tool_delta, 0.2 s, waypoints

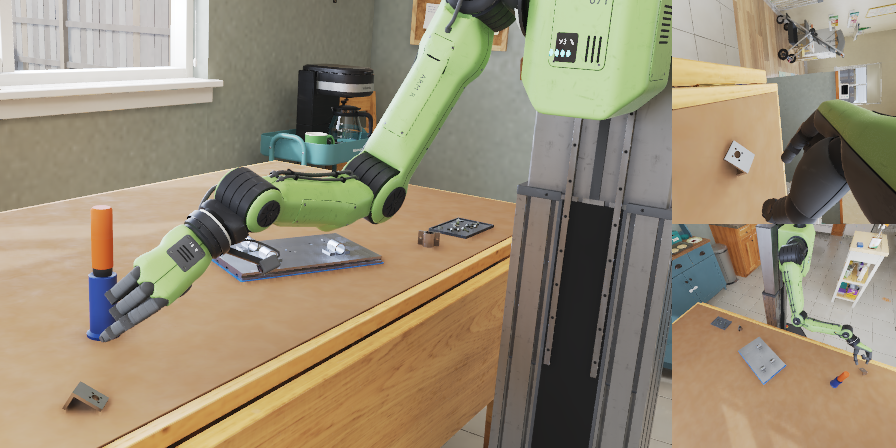R -241 376 909, -71 70 7, -14 -5 -99, 27, tips 15 17 124, 15 76 125, 6 44 74, -10 40 66. Base. Camera 466, 1 25 97, 100 -5 0

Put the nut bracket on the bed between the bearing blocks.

R526530530492489487501t500500500i500500500m500500501r500501500 B500500500
